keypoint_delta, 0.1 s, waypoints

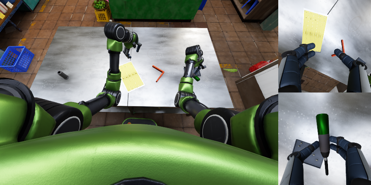R 462 721 446, 16 93 -34, -91 0 -41, 23, tips 0 -21 144, 12 19 145, -12 19 146. L -41 528 496, 5 99 16, 83 -13 54, 50, tips 0 34 145, 12 -33 146, -12 -33 146. Base. Camera 1577, 0 93 36, 100 0 0

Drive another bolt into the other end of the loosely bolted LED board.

R494498491464510509490507521t500517494i500486495m500485494 L467500553492498516502501489t500500500i500500500m500500500 B500500500
